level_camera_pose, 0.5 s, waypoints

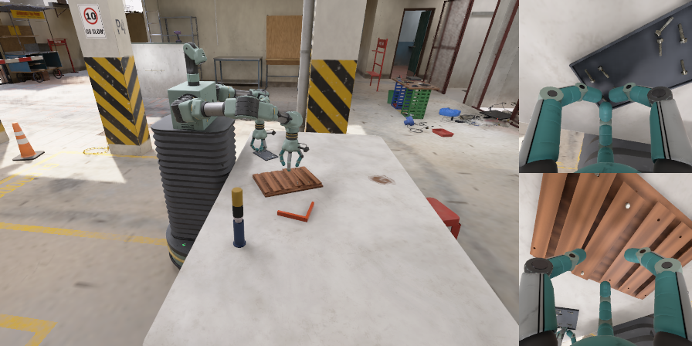R 156 618 1253, -1 100 0, -95 -1 -31, 61, tips 0 -39 146, 33 19 147, -34 19 147. L 0 685 1609, 0 100 0, 62 0 -78, 12, tips 0 14 133, 12 -7 133, -12 -7 133. Base. Camera 702, 0 47 88, 100 0 0
R539654563499600500405499469061t500500500i500500500m500500500 L500671652500600500562500422012t500500500i500500500m500500500 B500500500

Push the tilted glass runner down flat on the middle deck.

R532659565483598495406482470088t500484500i514509500m486509500 Li500500499
